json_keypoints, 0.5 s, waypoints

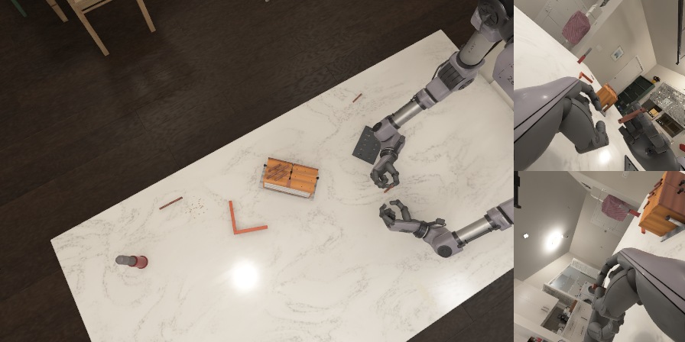R 296 -3 154, 24 94 24, 97 -25 0, 0, tips 16 38 108, 22 55 109, 5 45 63, -12 43 56, -28 40 51. L 315 30 97, -6 -99 -12, -100 7 -7, 9, tips 16 -30 108, 22 -64 110, 5 -44 74, -11 -40 66, -27 -38 59. Base. Camera 853 24 1358, -14 -25 -96, -87 49 0
{"right": {"points": [266.9, -116.3, 125.7, 286.4, -0.9, 154.1, 305.7, -5.9, 154.2], "thumb": [16.2, 38.4, 108.3], "index": [21.6, 55.1, 108.6], "middle": [5.0, 44.6, 63.0], "ring": [-11.8, 43.3, 55.6], "little": [-27.7, 40.1, 50.6]}, "left": {"points": [322.0, 149.1, 110.9, 300.9, 31.1, 95.7, 329.6, 29.2, 97.8], "thumb": [15.6, -29.8, 108.0], "index": [22.4, -63.5, 109.5], "middle": [5.0, -43.7, 74.2], "ring": [-11.3, -40.2, 65.8], "little": [-27.0, -37.6, 59.2]}, "base": [0.0, 0.0, 0.000]}

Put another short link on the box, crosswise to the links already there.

{"right": {"points": [267.3, -116.4, 123.9, 287.8, -0.8, 150.4, 307.1, -5.8, 150.0], "thumb": [18.1, 46.4, 104.3], "index": [20.6, 48.0, 104.3], "middle": [5.0, 44.7, 63.0], "ring": [-11.6, 43.4, 55.6], "little": [-27.5, 39.9, 51.0]}, "left": {"points": [333.1, 147.1, 103.7, 303.7, 31.1, 87.3, 332.0, 27.4, 87.4], "thumb": [15.7, -30.5, 108.1], "index": [22.3, -63.1, 109.4], "middle": [5.0, -43.8, 73.6], "ring": [-11.3, -40.2, 65.9], "little": [-27.3, -37.7, 58.8]}, "base": [0.0, -0.1, 0.000]}
